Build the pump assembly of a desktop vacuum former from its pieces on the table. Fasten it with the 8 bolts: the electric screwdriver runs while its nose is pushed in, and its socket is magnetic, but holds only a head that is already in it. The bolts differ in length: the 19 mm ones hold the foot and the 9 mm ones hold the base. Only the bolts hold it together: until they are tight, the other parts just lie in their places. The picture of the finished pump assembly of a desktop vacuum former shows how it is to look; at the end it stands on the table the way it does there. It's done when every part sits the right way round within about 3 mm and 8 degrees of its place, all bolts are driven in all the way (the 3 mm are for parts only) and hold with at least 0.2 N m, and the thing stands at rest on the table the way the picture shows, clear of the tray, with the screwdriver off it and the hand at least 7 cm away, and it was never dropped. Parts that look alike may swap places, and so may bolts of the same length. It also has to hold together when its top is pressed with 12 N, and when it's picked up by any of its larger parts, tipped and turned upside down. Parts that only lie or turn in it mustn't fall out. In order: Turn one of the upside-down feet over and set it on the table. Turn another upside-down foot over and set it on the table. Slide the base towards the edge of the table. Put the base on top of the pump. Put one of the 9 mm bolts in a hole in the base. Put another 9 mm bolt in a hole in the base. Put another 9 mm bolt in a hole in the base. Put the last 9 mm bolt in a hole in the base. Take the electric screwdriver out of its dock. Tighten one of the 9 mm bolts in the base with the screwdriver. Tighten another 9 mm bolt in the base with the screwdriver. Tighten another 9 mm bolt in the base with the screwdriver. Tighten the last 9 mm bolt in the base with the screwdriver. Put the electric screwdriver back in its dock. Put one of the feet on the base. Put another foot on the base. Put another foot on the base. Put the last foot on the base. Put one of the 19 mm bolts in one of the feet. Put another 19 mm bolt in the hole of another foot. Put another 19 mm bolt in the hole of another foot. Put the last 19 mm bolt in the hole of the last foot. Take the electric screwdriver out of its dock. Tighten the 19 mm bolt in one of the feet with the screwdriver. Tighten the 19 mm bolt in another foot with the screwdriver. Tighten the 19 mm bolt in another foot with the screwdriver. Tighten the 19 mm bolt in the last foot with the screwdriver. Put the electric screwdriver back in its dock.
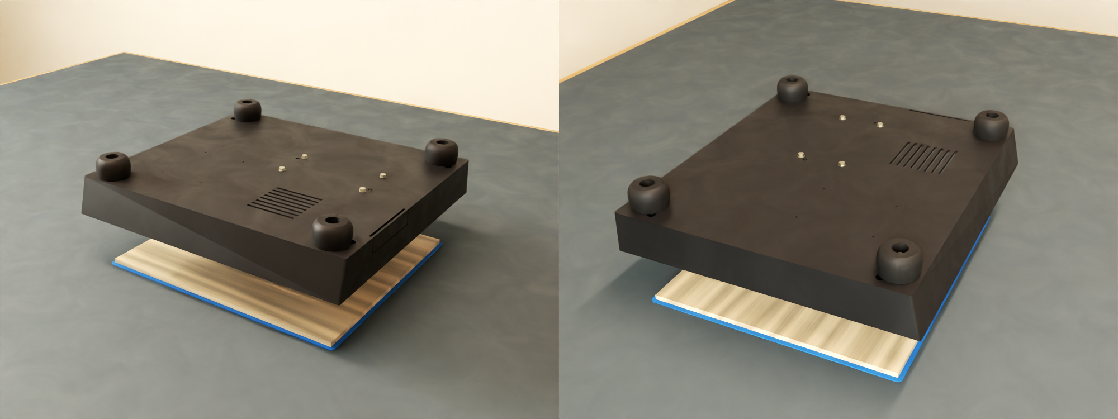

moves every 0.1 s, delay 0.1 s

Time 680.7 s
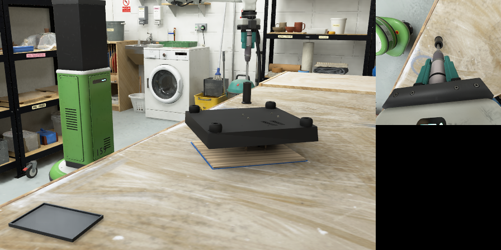C515 R567528705501600498595500531031e485466716

R502531499e503513495
R501532500
R500531501
R499529500
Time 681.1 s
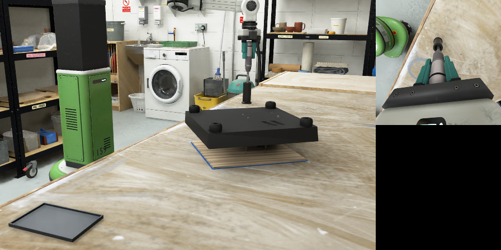C515 R568542705500600498595500531031e486473713

R499522499
R500513500
R500508500
R500506500
